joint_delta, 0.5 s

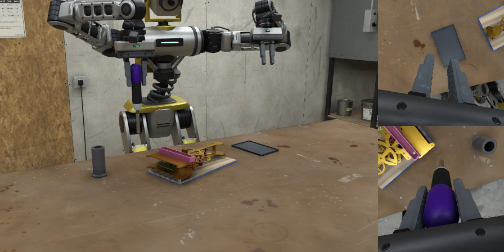R joints 119 45 -111 89 -71 89 43, 486 -248 280, 2 0 -100, -6 -100 -1, 34. L joints 84 70 -55 123 -90 95 33, 414 268 315, 40 -14 -91, -31 -95 1, 20. Torso joints 382. Base. Camera 1622 -565 450, -89 38 -25, 40 92 -1

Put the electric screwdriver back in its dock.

R501509502505499510503466 L497487501492497501493500 B500500399
